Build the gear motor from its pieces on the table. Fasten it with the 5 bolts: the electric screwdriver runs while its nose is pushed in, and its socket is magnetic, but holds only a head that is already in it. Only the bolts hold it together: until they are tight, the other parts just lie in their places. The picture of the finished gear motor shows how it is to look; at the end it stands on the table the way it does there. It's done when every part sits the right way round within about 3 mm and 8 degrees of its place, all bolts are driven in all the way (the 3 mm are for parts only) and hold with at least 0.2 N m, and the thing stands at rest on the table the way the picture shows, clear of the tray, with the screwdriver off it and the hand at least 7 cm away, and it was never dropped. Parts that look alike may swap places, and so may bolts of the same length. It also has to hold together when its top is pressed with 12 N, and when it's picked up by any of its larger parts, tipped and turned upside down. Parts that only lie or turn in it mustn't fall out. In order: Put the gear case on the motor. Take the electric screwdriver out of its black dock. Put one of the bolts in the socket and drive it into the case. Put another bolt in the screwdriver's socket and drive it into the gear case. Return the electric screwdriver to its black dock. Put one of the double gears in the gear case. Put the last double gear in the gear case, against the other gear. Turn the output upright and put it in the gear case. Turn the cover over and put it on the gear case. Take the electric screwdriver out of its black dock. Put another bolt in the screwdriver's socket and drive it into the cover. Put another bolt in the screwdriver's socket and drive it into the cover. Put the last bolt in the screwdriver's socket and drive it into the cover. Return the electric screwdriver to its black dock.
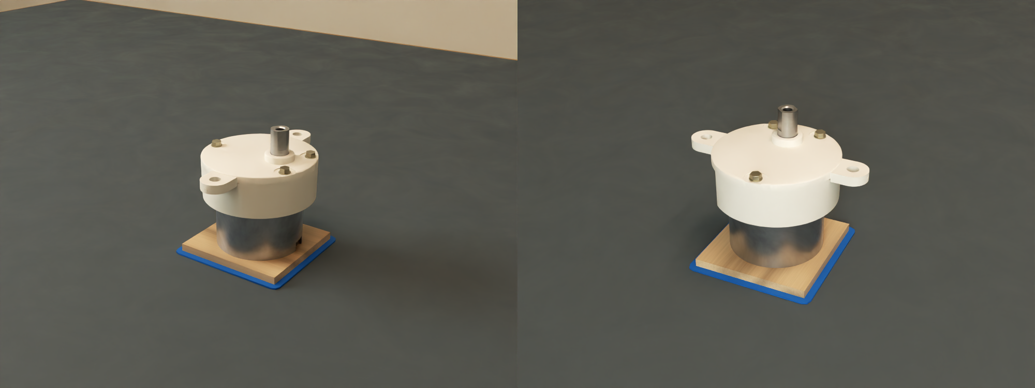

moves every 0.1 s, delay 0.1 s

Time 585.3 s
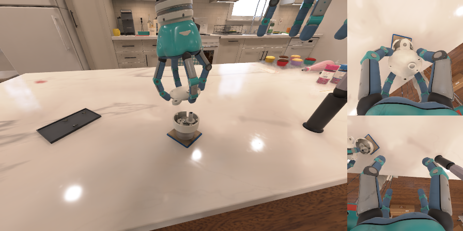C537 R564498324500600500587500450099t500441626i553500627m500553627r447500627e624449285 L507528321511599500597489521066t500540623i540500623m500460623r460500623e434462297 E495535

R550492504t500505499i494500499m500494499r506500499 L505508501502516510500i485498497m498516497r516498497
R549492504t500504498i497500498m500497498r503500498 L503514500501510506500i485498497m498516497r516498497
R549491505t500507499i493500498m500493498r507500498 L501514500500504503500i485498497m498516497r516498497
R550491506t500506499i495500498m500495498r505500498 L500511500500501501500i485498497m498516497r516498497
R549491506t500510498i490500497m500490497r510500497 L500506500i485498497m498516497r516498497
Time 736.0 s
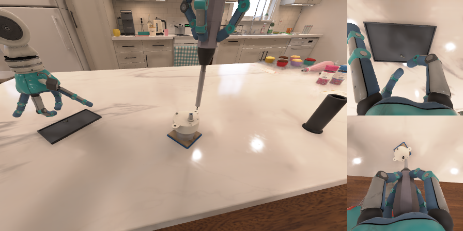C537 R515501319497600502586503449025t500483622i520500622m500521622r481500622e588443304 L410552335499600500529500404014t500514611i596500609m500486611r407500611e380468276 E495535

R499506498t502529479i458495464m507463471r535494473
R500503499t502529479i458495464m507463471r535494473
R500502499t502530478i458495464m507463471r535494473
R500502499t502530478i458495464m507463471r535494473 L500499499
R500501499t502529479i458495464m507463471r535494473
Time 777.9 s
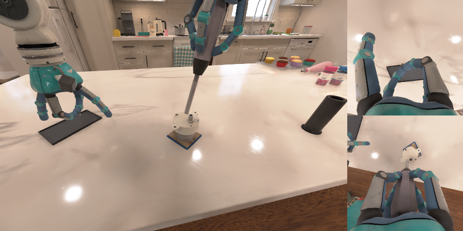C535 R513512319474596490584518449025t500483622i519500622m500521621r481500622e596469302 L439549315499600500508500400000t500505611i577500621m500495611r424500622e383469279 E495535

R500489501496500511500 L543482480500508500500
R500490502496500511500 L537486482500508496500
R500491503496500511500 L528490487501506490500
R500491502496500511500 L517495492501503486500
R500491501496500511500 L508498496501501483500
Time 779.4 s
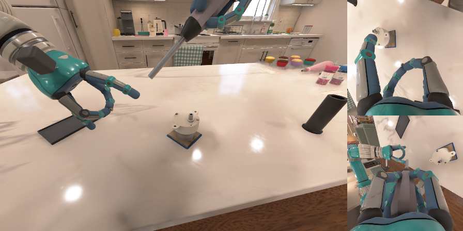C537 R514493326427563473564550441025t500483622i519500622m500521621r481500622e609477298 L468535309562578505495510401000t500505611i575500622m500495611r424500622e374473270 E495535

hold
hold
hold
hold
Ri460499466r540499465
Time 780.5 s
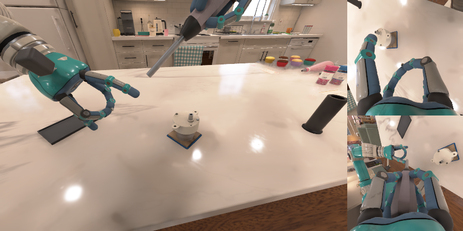C537 R514493326427562473564550441025t500483622i519500622m500521621r481500622e609477298 L468535309563578505496510401000t500504611i575500622m500495611r424500622e374474270 E495535

Ri460499466 Lt500498498i505500498m500505497r496500498
Ri460499466 Li508500496r493500497
Ri460499466 Li508500496r493500496
Ri460499466 Li506500497r494500497
Ri460499466 Li504500498r496500497
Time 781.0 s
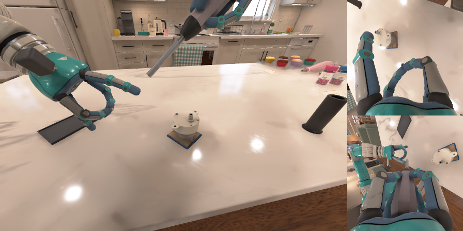C537 R514493326427562473564550441025t500483622i519500622m500521621r481500622e609477298 L468535309563578505496510401000t500505611i582500619m500495611r418500619e374474270 E495535

Ri460499466
Ri460499466 Li501500499
Ri460499466
Ri460499466r540499464
Ri460499466r540499464
Ri460499466r540499464
Ri460499466r540499464
Ri460499466r540499464
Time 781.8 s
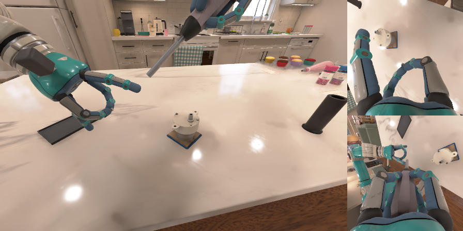C537 R514493326427562473564550441025t500483622i519500622m500521621r481500622e609477298 L468535309563578505496510401000t500505611i586500616m500496611r414500616e374474270 E495535

Ri460499466r540499464
Ri460499466r540499464
Ri460499466r540499464
Ri460499466r540499464
Ri460499466r540499464
Ri460499466r540499464
Ri460499466r540499464
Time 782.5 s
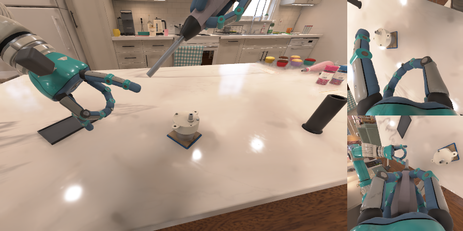C537 R514493326427562473564550441025t500483622i519500622m500521621r481500622e609477298 L468535309563578505496510401000t500505611i586500616m500496611r414500616e374474270 E495535

Ri460499466r540499464
Rt500529479i460499466r540499464
Ri460499466r540499464 Lt500497498
Ri460499466r540499464
Ri460499466r540499464
Ri460499466r540499464 Lm500505497
Ri460499466r540499464
Ri460499466r540499464
Ri460499466r540499464
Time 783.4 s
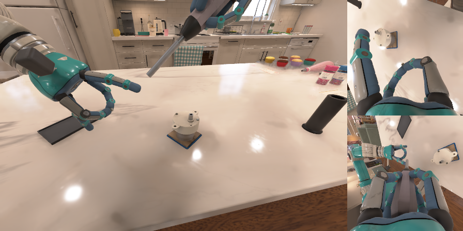C537 R514493325427562473564550441025t500483622i519500622m500521621r481500622e609477298 L468535309563578505496510401000t500505611i586500616m500496611r414500616e374474270 E495535

Ri460499466r540499464
Ri460499466r540499464
Ri460499466r540499464
Ri460499466r540499464
Ri460499466r540499464
Ri460499466r540499464
Ri460499466r540499464
Ri460499466m500461470r540499464
Ri460499466r540499464
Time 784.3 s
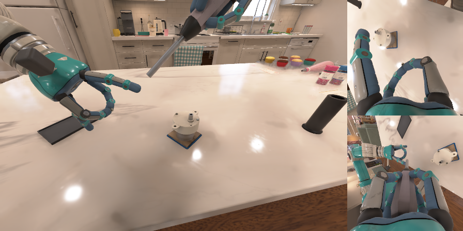C537 R514493326427562473564550441025t500483622i520500622m500521621r481500622e609477298 L468535309563578505496510401000t500505611i586500616m500496611r414500616e374474270 E495535

Ri460499466r540499464
Ri460499466r540499464
Ri460499466r540499463
Ri460499466r540499463
Ri460498466r540499463
Ri460498466r540499464
Ri460498466r540499464
Ri460498466r540499464
Ri460498466r540499464
Ri460498466r540499464
Ri460498466r540498464
Ri460498466r540498464
Ri460498466r540498464
Ri460498466r540498464
Ri460498466r540498464
Ri460498466r540498464
Ri460498466r540498464
Ri460498466r540498464
Ri460498466r540498464
Ri460498466r540498464
Ri460498466r540498464
Ri460498467r540498464
Ri460498467r540498464
Ri460498467r540498464
Ri460498467r540498464
Ri460498467r540498464
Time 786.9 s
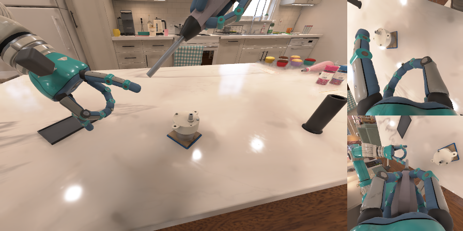C537 R514493326427562473564550441025t500483622i520500622m500521621r481500622e609477298 L468535309563578505496510401000t500505611i586500616m500496611r414500616e374474270 E495535

Ri460498467r540498464
Ri460498467r540498464
Ri460498467r540498464
Ri460498466r540498463
Ri460498466r540498463
Ri460498467r540498464
R497500498i460498467r540498464
R492503496i460498466r540498463
R485508494i460498466r540498463
R479513493i460498466r540498463
R477516492i460498467r540498464
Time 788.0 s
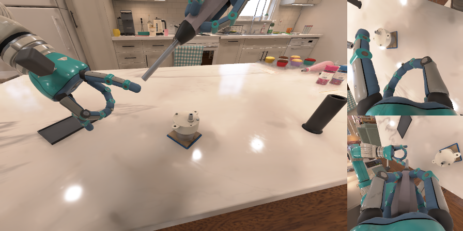C537 R509497324427562473564550441025t500483622i520500622m500521621r481500622e606480299 L468535309563578505496510401000t500505611i586500616m500496611r414500616e374474270 E495535

R478515492499501500500i460498467r540498464 Lt500496497
R481513492i460498466r540498463
R485511493i460498466r541498463
R489508495i460498466r541498463
R491506495i460498466r540498463
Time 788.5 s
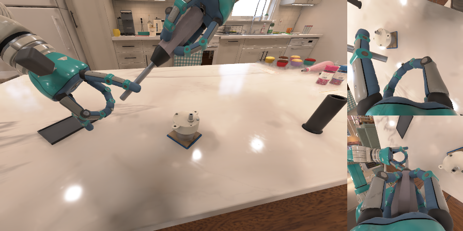C537 R499504321426562473563549440025t500483622i520500622m500521621r481500622e601483301 L468535309563578505496510401000t500505611i586500616m500496611r414500616e374474270 E495535

R494504496i460498466r540498463
Ri460498466r540498463
Ri460498466r541498463
Ri460498466r541498463
Ri460498466r541498463
R500498499i460498466r540498463
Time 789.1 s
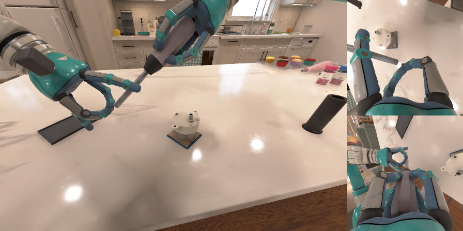C537 R496507320426562473563549440025t500483622i520500622m500521621r481500622e599485301 L468535309563578505496510401000t500505611i586500616m500496611r414500616e374474270 E495535

Ri460498466r540498463
Ri460498466r541498463
Ri460498466r541498463
Ri460498466r541498463
Ri460498466r541498463
Ri460498466r541498463
Ri460498466r541498463
Ri460498466r541498463
Ri460498466r541498463
Ri460498466r541498463
Ri460498466r541498463
Ri460498466r541498463
Ri460498466r541498463
Ri460498466r541498463
Ri460498467r541498463
Ri460498467r541498463
Ri460498467r541498463
Ri460498467r541498463
Ri460498467r541498463
Ri460498467m500461471r541498463
Ri460498467r541498463
Ri460498467r541498463
Ri460498467r541498463
Ri460498467r541498463
Ri460498467r541498463
Ri460498467r541498463
Ri460498467r541498463
Ri460498467r541498463
Ri460498467r541498463
Ri460498467r541498463
Ri460498467r541498463
Ri460498467r541498463
Ri460498467r541498463
Ri460498467r541498463
Ri460498467r541498463
Ri460498467r541498463
Ri460498467r541498463
Rt500529478i460498467r541498463
Ri460498467r541498463
Ri460497467r541498463
Ri460497467r541498463
Ri460497467r541498463
Ri460497467r541498463
Ri460497467r541498463
Ri460497467r541498463
Ri460497467r541498463
Ri460497467r541498463
Ri460497467r541498463
Ri460497467r541498463
Ri460497467r541498463
Ri460497467r541498463
Ri460497467r541498463
Ri460497467r541498463
Ri460497467r541498462
Ri460497467r541498462
Ri460497467r541498462
Ri460497467r541498462
Ri460497467r541498462
Ri460497467r541498462
Ri460497467r541498462
Ri460497467r541498462
Ri460497467r541498462
Ri460497467r541498462
Ri460497467r541498462
Ri460497467r541498462
Ri460497467r541498462
Ri460497467r541498462
Ri460497467r541498462
Ri460497467r541498462
Ri460497467r541498462
Ri460497467r541498462
Ri460497467r541498462
Ri460497467r541498462
Ri460497467r541498462
Ri460497467r541498462
Ri460497467r541498462
Ri460497467r541498462 Lm500504497
Ri460497467r541498462
Ri460497467r541498462
Ri460497467r541498462
Ri460497467r541498462
Ri460497467r541498462
Ri460497467r541498462
Ri460497467r541498462
Ri460497467r541498462
Ri460497467r541498462
Ri460497467r541498462
Ri460497467r541498462
Ri460497467r541498462
Ri460497467r541498462
Ri460497467r541498462
Ri460497467r541498462
Ri460497467r541498462
Ri460497467r541498462
Ri460497467r541498462
Ri460497467r541498462
Ri460497467r541498462
Ri460497467r541498462
Ri460497467r541498462
Ri460497467r541498462
Ri460497467r541498462
Ri460497467r541498462
Ri460497467r541498462
Ri460497467r541498462
Ri460497467r541498462
R499498499i460497467r541498462
R497499499i460497467r541498462
R496500498i460497467r541498462
Ri460497467r541498462
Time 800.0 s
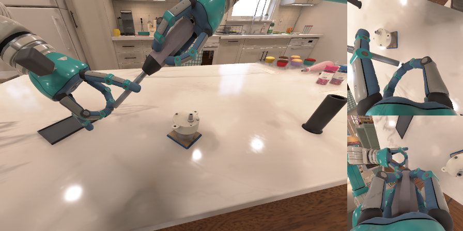C537 R495508320426562473563549440025t500483622i520500622m500521622r482500622e598485302 L468535309563578505496510401000t500505611i586500616m500496611r414500616e374474270 E495535

R499498498i460497467r541498462
Ri460497467r541498462
R499499498i460497467r541498462 L499498499
Ri460497467r541498462
R500498498i460497467r541498462
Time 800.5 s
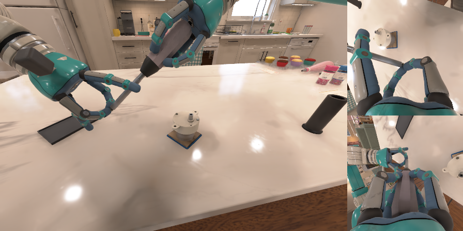C537 R495508319426562473563549440025t500483622i520500622m500521622r482500622e598485302 L468535309563578505496510401000t500505611i586500616m500496611r414500616e374474270 E495535

R501497498i460497467r541498462
Ri460497467r541498462
R501498498i460497467r541498462
Ri460497467r541498462
R500498498i460497467r541498462
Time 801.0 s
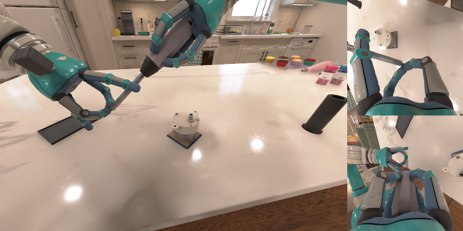C537 R495508319426562473563549440025t500483622i520500622m500521622r482500622e598485301 L468535309563578505496510401000t500505611i586500616m500496611r414500616e374473270 E495535

R500498498i460497467r541498462 L500498499500499500500
Ri460497467r541498462 L500498499499497499500
R500498499i460497467r541498462 L500498499497496499500
Ri460497468r541498462 L500499499496495500500
R499498500i460497468r541498462 L500499499495494500500
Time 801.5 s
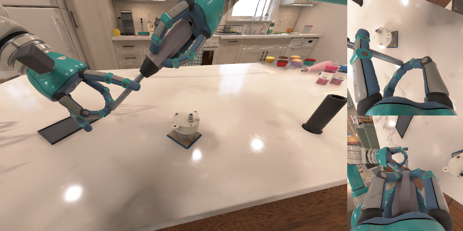C537 R495508318426562473563549440025t500483622i520500622m500521622r482500622e598485301 L468534309563577506500507400000t500505611i586500616m500496611r414500616e374474270 E495535

R500498500i460497467r541498462 L501498499495494500500
R500498500i460497467r541498462 L500498499496495500500
R500498500i460497467r541498462 L500498499497496500500
Ri460497467r541498462 L500498499498497500500
R499498499i460497467r541498462
